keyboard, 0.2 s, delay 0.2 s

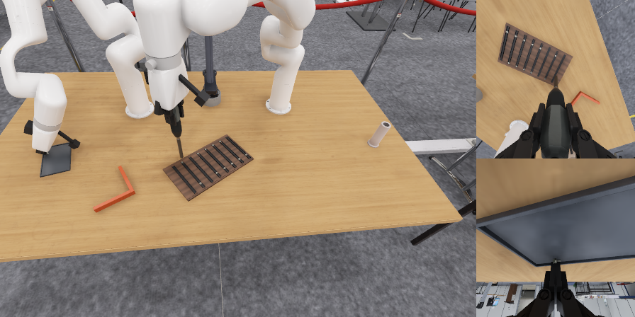R -695 721 616, -54 84 -6, 11 0 -99, 0. L -149 440 521, -1 100 1, -41 1 -91, 30. Camera 1514, 4 77 64, 100 -6 0

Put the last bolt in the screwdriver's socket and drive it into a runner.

R> d5 w1 L> x30
